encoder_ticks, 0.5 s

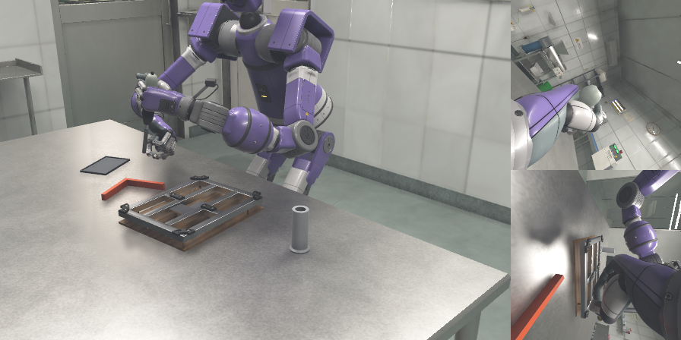R joints 65 35 -52 110 62 -41 -81, 526 24 98, 76 31 -57, -37 93 1, 0, tips 17 40 106, 19 53 108, 6 43 70, -10 41 63. L joints 60 25 -14 94 118 -41 27, 581 68 343, -14 -95 29, -99 11 -9, 0, tips 35 -65 102, 20 -39 66, 6 -38 66, -10 -35 60. Torso joints 385. Base. Camera 1412 1287 636, -67 -65 -35, -69 72 -1
2786,2445,1458,3300,2755,1586,1126,0,17,40,106,19,53,108,6,43,70,-10,41,63,2733,2338,1884,3114,3388,1581,2361,0,35,-65,102,20,-39,66,6,-38,66,-10,-35,60,385,0,0,2048

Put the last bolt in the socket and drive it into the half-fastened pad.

2787,2445,1458,3302,2755,1585,1127,0,17,40,106,19,52,107,6,43,70,-10,41,63,2732,2290,1806,3182,3369,1638,2389,0,35,-66,102,20,-47,57,5,-47,58,-11,-44,54,384,0,0,2048
